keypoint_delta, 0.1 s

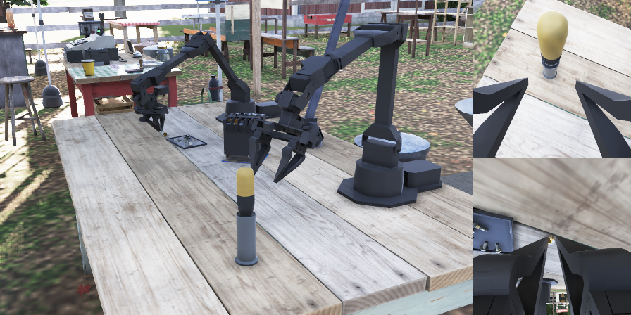R -307 489 1858, 28 88 38, -81 0 59, 11. L 54 351 953, -39 85 -36, -68 -1 73, 61. Camera 525, -1 31 95, 100 2 0

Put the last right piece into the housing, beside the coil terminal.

R500501500499501500499500500 L500500500503500497497500503
